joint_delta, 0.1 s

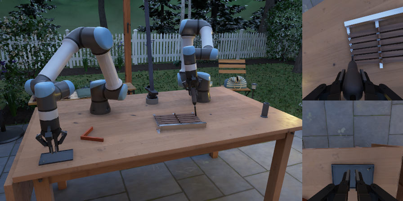R joints -36 30 93 123 90 -35, 657 -692 80, 0 1 -100, -2 -100 -1, 11. L joints 26 -9 124 116 99 7, 370 159 183, 9 15 -99, -33 -93 -17, 34. Camera 1639 -570 612, -90 31 -32, 32 95 1

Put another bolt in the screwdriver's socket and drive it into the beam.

L552528481491549551490
